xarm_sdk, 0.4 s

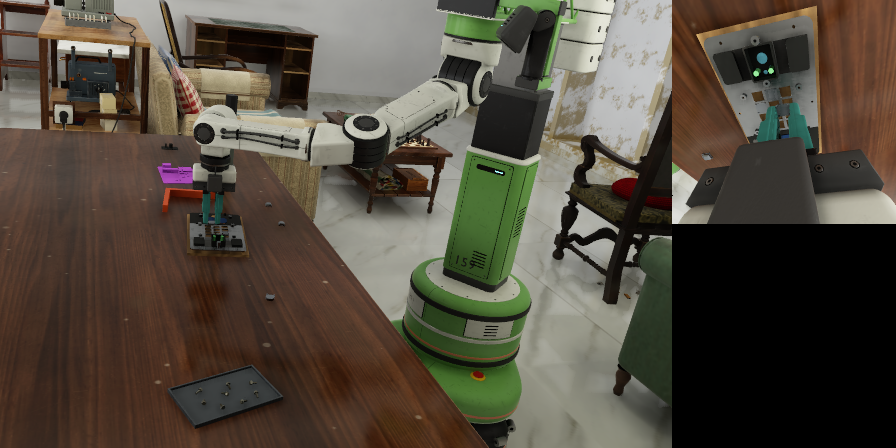R 804 -356 53, 0 0 -100, 73 -69 0, 16. Base. Camera 1862 640 629, -79 -49 -36, -56 82 13
arm.set_servo_cartesian([804.3, -355.8, 53.0, -179.8, 0.1, 46.5])
arm.set_gripper_position(145)
base.move(0.0, 0.0, 0.0)

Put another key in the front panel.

arm.set_servo_cartesian([802.5, -365.2, 51.8, -180.0, 0.1, 46.4])
arm.set_gripper_position(0)
base.move(0.0, 0.1, 0.0)
